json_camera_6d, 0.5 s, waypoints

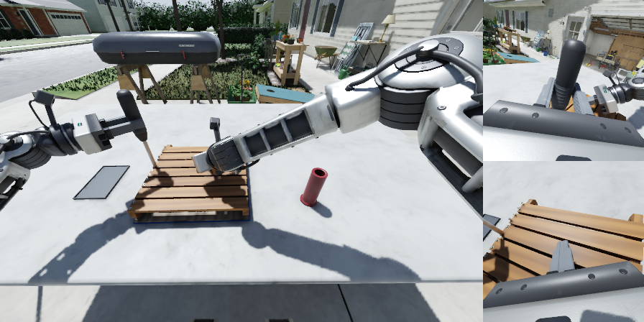R -110 -4 528, -41 5 91, 85 -34 40, 0. L -275 -105 430, 76 -41 51, 65 49 -58, 34. Base. Head 0 40. Camera 404, 0 -77 -64
{"right": {"position": [-0.110, -0.004, 0.528], "rotation": [-0.329, -0.940, -0.095, 0.850, -0.338, 0.404], "gripper": 0.000}, "left": {"position": [-0.275, -0.105, 0.430], "rotation": [0.011, -0.772, -0.636, 0.652, 0.488, -0.580], "gripper": 0.034}, "base": [0.000, 0.000, 0.000], "head": [0.001, 0.696]}

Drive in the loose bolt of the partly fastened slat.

{"right": {"position": [-0.109, 0.007, 0.536], "rotation": [-0.340, -0.938, -0.069, 0.850, -0.338, 0.405], "gripper": 0.000}, "left": {"position": [-0.274, -0.100, 0.437], "rotation": [0.019, -0.781, -0.624, 0.650, 0.484, -0.586], "gripper": 0.024}, "base": [0.000, 0.000, 0.000], "head": [0.003, 0.696]}
